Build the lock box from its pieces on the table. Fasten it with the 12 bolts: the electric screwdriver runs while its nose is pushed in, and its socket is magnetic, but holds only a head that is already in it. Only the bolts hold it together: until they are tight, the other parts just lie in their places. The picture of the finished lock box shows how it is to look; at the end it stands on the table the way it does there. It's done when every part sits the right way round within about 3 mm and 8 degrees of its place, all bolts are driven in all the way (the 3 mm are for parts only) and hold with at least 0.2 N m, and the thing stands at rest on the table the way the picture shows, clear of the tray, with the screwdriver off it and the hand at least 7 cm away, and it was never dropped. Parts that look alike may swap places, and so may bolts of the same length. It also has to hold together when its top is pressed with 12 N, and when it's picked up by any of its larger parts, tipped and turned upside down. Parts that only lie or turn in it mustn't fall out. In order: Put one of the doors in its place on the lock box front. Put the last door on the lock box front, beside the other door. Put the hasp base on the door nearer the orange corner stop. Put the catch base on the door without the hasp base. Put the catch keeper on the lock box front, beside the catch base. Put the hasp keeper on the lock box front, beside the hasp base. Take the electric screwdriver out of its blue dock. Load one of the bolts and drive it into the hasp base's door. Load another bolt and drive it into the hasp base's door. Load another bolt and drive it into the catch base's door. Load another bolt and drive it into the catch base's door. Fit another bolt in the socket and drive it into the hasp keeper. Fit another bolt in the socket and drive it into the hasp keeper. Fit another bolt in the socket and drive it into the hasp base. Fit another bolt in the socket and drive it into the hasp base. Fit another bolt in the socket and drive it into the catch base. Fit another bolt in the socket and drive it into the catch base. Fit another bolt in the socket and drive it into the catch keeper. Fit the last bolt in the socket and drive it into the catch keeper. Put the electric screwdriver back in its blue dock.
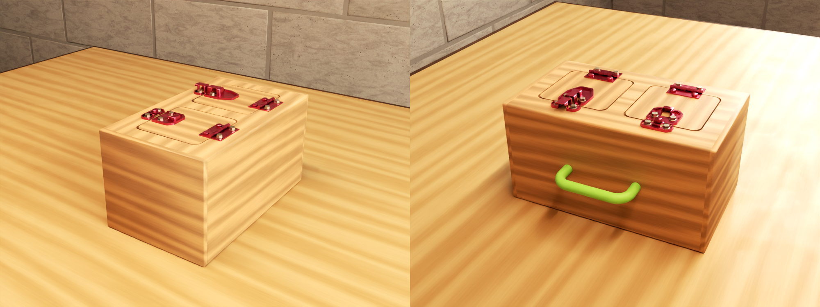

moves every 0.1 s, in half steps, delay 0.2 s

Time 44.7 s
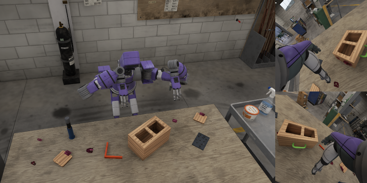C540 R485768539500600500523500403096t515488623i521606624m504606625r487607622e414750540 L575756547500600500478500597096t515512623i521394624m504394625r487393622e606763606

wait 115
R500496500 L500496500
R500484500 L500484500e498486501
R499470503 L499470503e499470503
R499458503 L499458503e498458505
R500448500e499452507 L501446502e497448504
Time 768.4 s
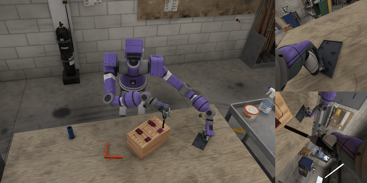C540 R561765490528532410594507532000t565596578i521530573m505527561r488525559e458772543 L646848514474596495481500598000t518460605i519445606m507456564r490458557e611786596

Lt500497499i500502499r500500499
hold
hold
hold
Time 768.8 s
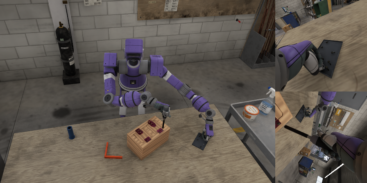C540 R561765490528532410594507532000t565596578i521530573m505527561r488525559e458772543 L646848514474596495481500598000t518460605i519446607m507456564r490458557e611786596

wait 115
R500496500 L500498500
R498490501 L498494501
R487486500500502500500 L493482499i501503499
R471484500502504499500 L482472499500502500500
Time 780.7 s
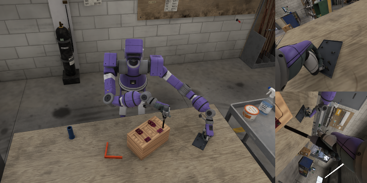C540 R561765490528532410594507532000t565596578i521530573m505527561r488525559e458772543 L646848514474596495481500598000t518460605i519445607m507456564r490458556e611786597

R450482501502508499500 L467462500500504500500
R432480501503512501500 L450456501498506501500
R414486500501512502500 L432450501498506501500t500497499i500503498
R401488500501514502500 L418448499498508501500
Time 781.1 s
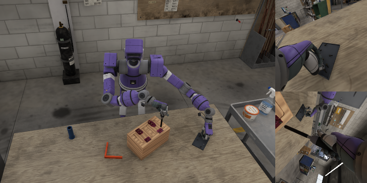C540 R552762490525532409596507528000t565596578i521530573m505527561r488525559e451772543 L641841514474596495483500598000t518460605i520446607m507456564r490458556e614785604

R396490500502516499500 L409448498501510502500
R398490499502518499500 L409448498501510502500
R398492499503518501500 L409448498499510503500
R394490499501516502500 L409446498498510501500
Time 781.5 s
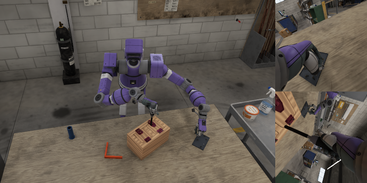C540 R531759490515532407598506518000t565596578i521530573m505527561r488525559e436774545 L623830514474596496489501599000t518460605i519446607m507456564r490458556e616782612

R394490501503516501500 L409446498498510501500
R396490500503516501500 L409446498499510503500
R398490499502518499500 L411448497501510502500
R400492498502518499500 L411448497500510500500
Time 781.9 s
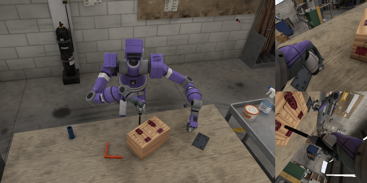C540 R508757490504533406600507506000t565596578i521530573m505527561r488525559e419773551 L603819514473596497496502600000t518460605i519446607m507456564r490458556e618779614

R398492499503516501500 L409446498498510501500
R400490498501516502500 L413448498499508503500
R411490499500514500500 L424454498501508502500
R429492500502512499500 L438464500500508500500
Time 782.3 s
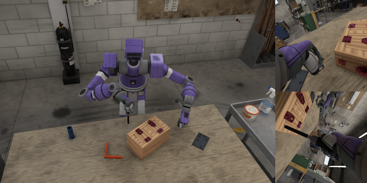C540 R486756490492533406600507494000t565596578i521530573m505527561r488525559e404771560 L584807513473596498503503600000t518460605i519446607m507456564r490458556e619777608

R449492499 L455474499
R470496501503506501500 L471484500
R487498500 L487492500501502502500
R496498500500502500500
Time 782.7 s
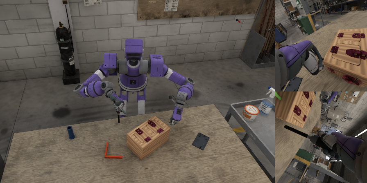C540 R472754490486533407599506487000t565596578i521530573m505527561r488525559e397769565 L572800513473596499507503600000t518460605i519446607m507456564r490458556e618777602

hold
hold
hold
hold
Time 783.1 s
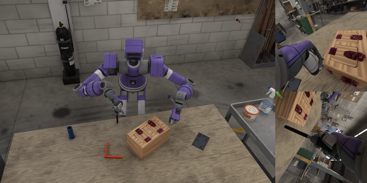C540 R470754490484533407599507486000t565596578i521530573m505527561r488525559e397769566 L571800513473596500507502600000t518460605i519446607m507456564r490458556e617777602

B500502502
B499507507
B498514514
B497520521
B495525527
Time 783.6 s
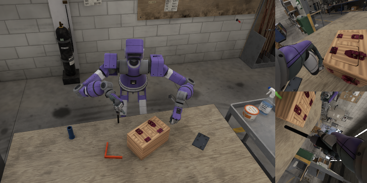C540 R476754489487533407599506488000t565596578i521530573m505527561r488525559e401769564 L575800515473596499505502600000t518460605i519446607m507456564r490458556e621777605

B494530531
B494532534
B494534536
Lt501497499 B494534536
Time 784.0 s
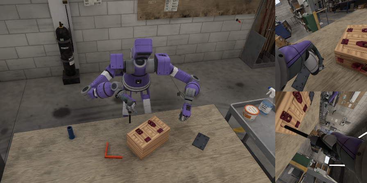C540 R502754490495533406600507497000t565596578i521530573m505527561r488525559e420769558 L598800525473596497496502600000t518460605i519446607m507456564r490458556e635777619

B495532534
B495528530
B496523525
B497519520
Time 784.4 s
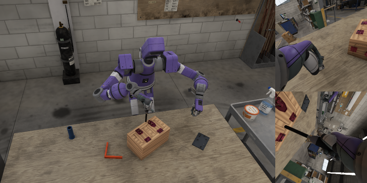C540 R531754494504533406600507507000t565596578i521530573m505527561r488525559e442769553 L623800538473596494486502599000t518460606i519446607m507456564r490458556e650777635

B498513514
B499505506
hold
hold
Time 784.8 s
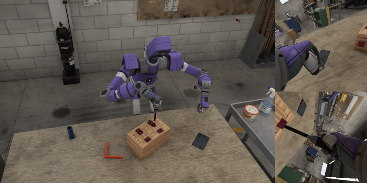C540 R543754497508533406599507511000t565596578i521530573m505527561r488525559e452769551 L634800545473596493482502598000t518460606i519446607m507456564r490458556e656777643

hold
hold
hold
hold
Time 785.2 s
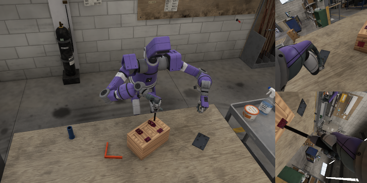C540 R542754497509533406599507511000t565596578i521530573m505527561r488525559e451769551 L633800545473596493482502598000t518460606i519446607m507456564r490458556e655777643

hold
hold
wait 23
R504498503 L500498500
R508498507504504500500 L500496500
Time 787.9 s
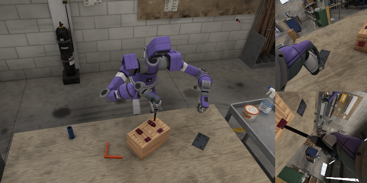C540 R542754497509533406599507511000t565596578i521530573m505527561r488525559e451769551 L633800545474596493482502598000t518460606i519446607m507456564r490458556e655777643

R518498516509508500500 L500496500
R532498525513514500500
R542502533518520501500 L501506502
R548510537522524501500 L501522502
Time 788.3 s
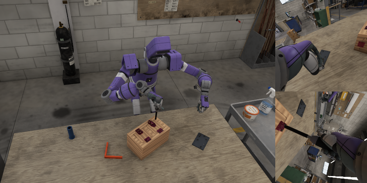C540 R545754500503538408600506506000t565596578i521530573m505527561r488525559e458769548 L632799545474596493482502598000t518460606i519446607m507456564r490458556e655777642

R546520538524526500500 L501544502
R542534533525528497500 L500566500
R535548528524528495500 L500582500
R531560523526528494500 L501592502
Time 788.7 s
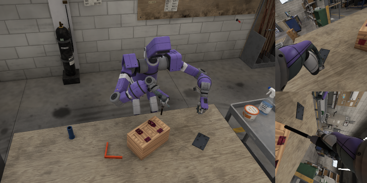C540 R554759507487553416599506488000t565596578i521530573m505527561r488525559e476770542 L633808545473596493482502598000t518460606i519446607m507456564r490458556e654780644

R526564519525528493500 L501592502
R526568519523528493500 L498594501
R526568519523528492500 L498594501
R526570519524528489500 L499588503
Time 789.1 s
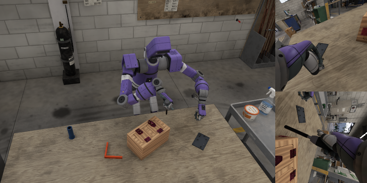C540 R560774512473568431595505468000t565596578i521530573m505527561r488525559e487776543 L632828545473596493482502598000t518459606i519446607m507456564r490458556e649788647

R525568517523526487500 L501572502
R525570517523526487500 L499562503
R525570517520528486500 L498546501
R524568518519528484500e516528519 L500528500
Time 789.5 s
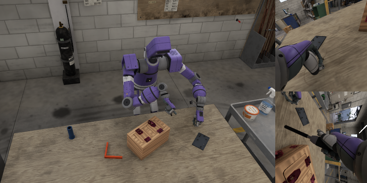C540 R565790517468581451587504450000t565596578i521530573m505527561r488525559e495785547 L632845545473596493482502598000t518459606i519446607m507456564r490458556e644794647

R522568519519526484500e504512509 L500516500
R521568517518526483500e501510506 L500508500
R523568516518526481500 L500504500
R523568516516528482500
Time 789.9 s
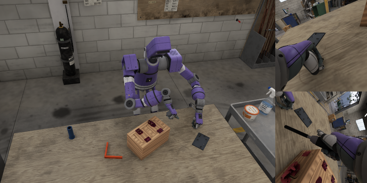C540 R570806521469590470575503433000t565596578i521530573m505527561r488525559e498789550 L632849545473596493482502598000t518459605i519446607m507456564r490458556e643796647

R521568517515528480500e507538534 Lt500498499
R520570519514528478500 L500502500
R520568519512526479500 Li501504498
R524564522512526479500
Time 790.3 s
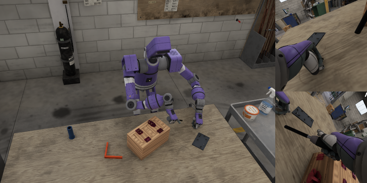C540 R575821526478597486559502419000t565596578i521530573m505527561r488525559e500798558 L632849545473596493482502598000t518460605i519446607m507456564r490458556e643796647

R530562526511528477500
R531560530509528476500
R532558531507526477500e510530544
R531554530505524478500
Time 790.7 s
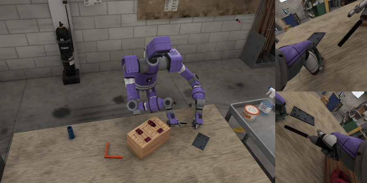C540 R582836531492600498541501409000t565596578i521530573m505527561r488525559e503806567 L632849545473596493482502598000t518460605i519446607m507456564r490458556e643796647

R526548523504520480500
R520542519502516486500
R513532514500510491500
R506520508500504496500
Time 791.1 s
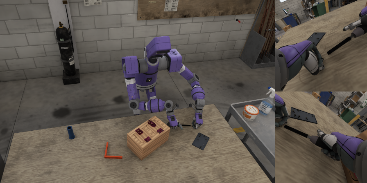C540 R588847537506600502526500404000t565596578i521530573m505527561r488525559e505811576 L632849545474596493482502598000t518460605i519446607m507456564r490458556e642796647

R504512503501502497500
R503508501
hold
L500500500
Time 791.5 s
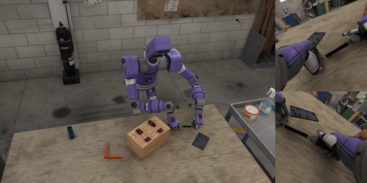C540 R589850538508600502524500403000t565596578i521530573m505527561r488525559e506812578 L632849545473596493482502598000t518460605i519446607m507456564r490458556e642796647

hold
hold
hold
hold
hold
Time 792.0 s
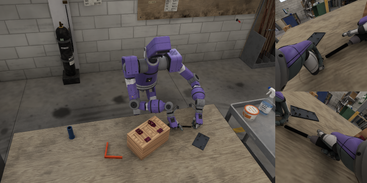C540 R589850538508600502524500403000t565596578i521530573m505527561r488525559e505812578 L632849545473596493482502598000t518460605i519446607m507456564r490458556e643795647

R500500500
hold
R500500500
R500502500
hold
R498500501498500501500
R498500501
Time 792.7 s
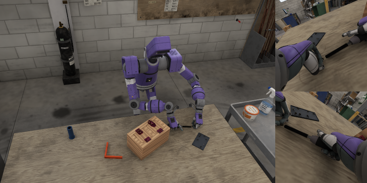C540 R589851538509600502524500403000t565596578i521530573m505527561r488525559e505812578 L632849545473596493482502598000t518460605i519446607m507456564r490458556e643795647

hold
hold
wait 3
Re516518543
hold
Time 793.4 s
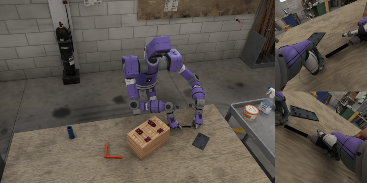C540 R589851538509600501524499403000t565596578i521530573m505527561r488525559e505812578 L632849545473596493482502598000t518460605i519446607m507456564r490458556e643795647

R500500500
hold
L500502500
hold
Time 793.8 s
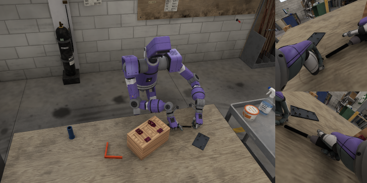C540 R589851538509600502524499403000t565596578i521530573m505527561r488525559e507814584 L632849545473596493482502598000t518460605i519446607m507456564r490458556e643796647

L500500500
hold
hold
hold
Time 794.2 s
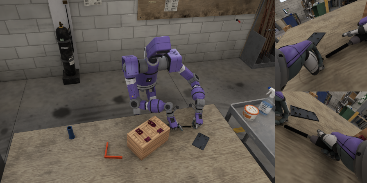C540 R589851538509600501524499403000t565596578i521530573m505527561r488525559e507814584 L632849545473596493482502598000t518460605i519446607m507456564r490458556e643796647

hold
hold
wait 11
R500500500i501502499m500502501r501502501 L500502500i500503498
R503500501i501502498m500502500r501502500 Lt500499500i500501500
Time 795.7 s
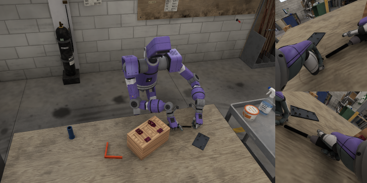C540 R589851538509600501524499403000t565596578i521530573m505527561r488525559e507814584 L632849545473596493482502598000t518460605i519446607m507456564r490458556e643796647

R504500503i501501497m500503499 Lt500501500i500499500
R506498504i500501495m500503497r500503498
R507498506
R509498505i500499493m499503496r500502490
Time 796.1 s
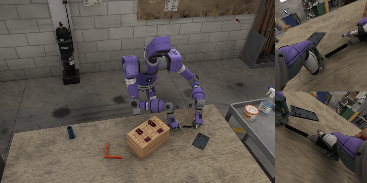C540 R590851538509600501524499403000t565596578i521531574m506528563r489525562e508814584 L632849545473596493482502598000t518460605i519445607m507456564r490458556e643796647

R508498503e503494488
hold
R502500499e497494484 Lt500502500
R504500500 Lt500502501i500499500
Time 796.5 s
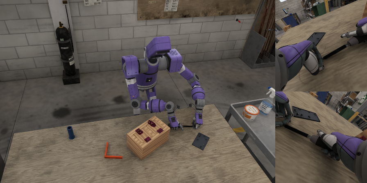C540 R591851539509600501524499403000t565596578i521530572m506527561r489525559e508814582 L632849545474596493482502598000t518460605i519445607m507456564r490458556e643796647

R506500499 Lt499500502i499501501m499501511r500502510
R507500501e506494493 Lt499497502i500504501
R508500498
R507500501e504492485 Lt501498499i501503498r500500502
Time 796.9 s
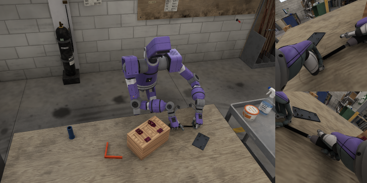C540 R592851539509600501524499403000t565596578i521530572m506527561r489524559e508813581 L632849545474596493482502598000t517460606i519445608m506457572r490460564e643796647

R510498507 Lt501498498m500499499r500500499
R512498503e508492489 Lt501496498i501505497m500499498r500500498
R516500501 Lr500500498
R514498502 Lt501495499m500500498r500500498
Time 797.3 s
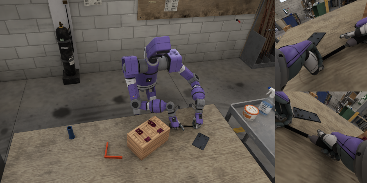C540 R593851539509600501524499403000t565596578i521530572m506527561r489524558e509811578 L633849545474596493482502598000t517460605i519446608m506456573r490460565e643795647

R514498507e511492490 Lt502497499
Lt502496498i501506497
Re507490486 L492504502t501497499i501505498
R504498500 Lt500499500i500502499
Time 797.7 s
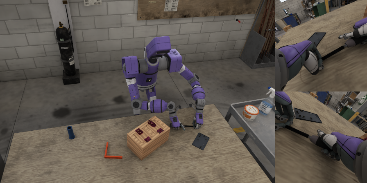C540 R595851539509600501524499403000t565596578i521530572m505527561r489524558e510810577 L633849545474596493482502598000t517459606i519446608m506456571r490460563e643795647

R500498500 Lt500501500i500499500
R494498501 Lt500501500
R488500499 Lt500502500i500498500
R485498496 Lt501503501i500498500
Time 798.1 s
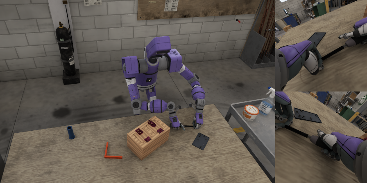C540 R594851539509600501524499403000t565596578i521530572m505527561r489524558e508810575 L633849545474596493482503598000t516460605i519444608m506456571r490460563e643795647

R480498496 Lt500504501i499496500
R480496496 Lt500505500i499495500
R484496499
R490498498 Lt500504501i500497501
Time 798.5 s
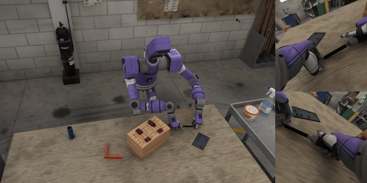C540 R590851539509600501524499403000t565596578i521530572m506527561r489524558e505810575 L632849545473596493482502598000t517462605i518441608m506456571r490460563e643796647

R497498499 Lt500503501
Li500498501
Lt500502501
Lt501502502i500499501m500500503r500500503
R500498500 Lt501500500i500502499
Lt501496498i500506497m500500499r500499500
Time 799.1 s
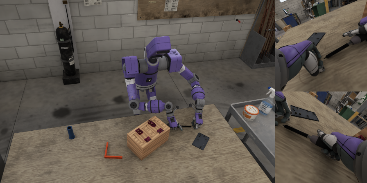C540 R589851538508600501524499403000t565596578i521530572m506527561r489524558e504811575 L632849545474596493482502598003t517465605i518439608m506456571r490460563e643796647

Lt501492497i501509496m500500497r500500497
Lt500501502i500499501m500500501r500500501
Lm500500502
hold
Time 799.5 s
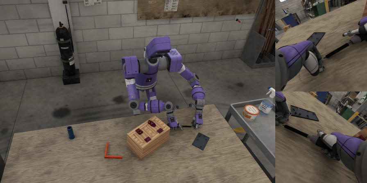C540 R589851538508600501524499403000t565596578i521530572m506527561r489524558e504811575 L632849545473596493482502598000t518461603i519446605m506457571r490459563e642796647

Lt499505502m500500501
Lm500500501
Lt499504502i499499501
hold
Lt499504502
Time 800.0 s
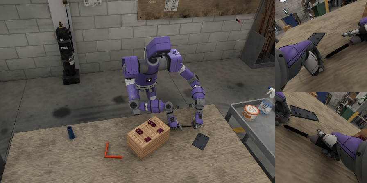C540 R589851538508600501524499403000t565596578i521530572m506527561r489524558e504811575 L632849545473596493482502598002t517466606i518440608m506457574r490460566e643796647

hold
hold
Li500499500
Lt500503502
hold
Li500500499
hold
Li500501500
hold
hold
Lt499502502
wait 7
Lt499502501
hold
hold
hold
Lt500502501
hold
Lt500502500
hold
hold
hold
Lt499501500
hold
Lt499500500
Lt500500499
hold
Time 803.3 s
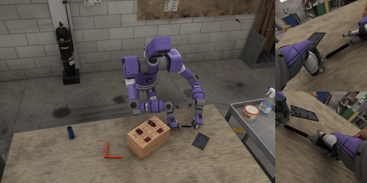C540 R589851538508600501524499403000t565596578i521530572m506527561r489524558e504811575 L632849545474596493482503598003t517466605i518440608m506456574r490460566e643796647

Lt500499500
Lt500502502i499497500
R497496499 L500500500500500500500
R493492499 L500496500i499496500
R488484499501496502500 L502488499500502500500t500503501
R485472496500492504500 L506480495499504498500i500499500
R483458492497488508500e486484471 L512470483500508496500t500501500i500501500
R482448491497482512500 L517462475502512495500
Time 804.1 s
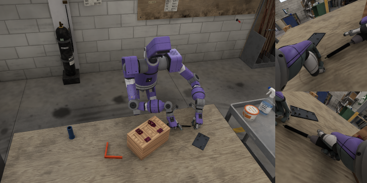C540 R587848538507600502526500404000t565596578i521530572m506527561r489524558e502810573 L633847545474596493483503599007t517469606i518436608m506456574r490460566e644794647

R482438489496476515500 L525456464503518492500
R482432489495472518500 L533452456502524490500
R484428490493472519500 L538448449500528487500
R483430488493472519500 L542448447500530487500
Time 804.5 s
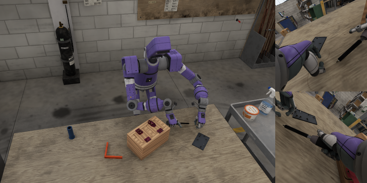C540 R583837536498600498541499409000t565596578i521530572m506527561r489524558e500805565 L637839539478598497494502600007t517469606i518437608m506457574r490460566e647790637

R483428488491470518500e497458455 L545448444500532487500
R484430490491470518500 L543450445500530485500
R484426490491470518500 L543448445498530486500
R484428490490472516500 L543452449498528486500
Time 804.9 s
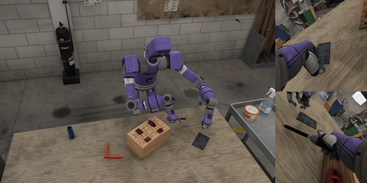C540 R579821533485598489560500420000t565596578i521530572m506527561r489524558e499797557 L647828527488599501517501599007t517469606i518437608m506457574r490460566e649785621

R484424490487470515500 L536456454497526488500
R482426491487470515500 L529464462498522490500
R482428491486470513500 L521474475497514493500
R482430491485470511500 L513484485497508495500
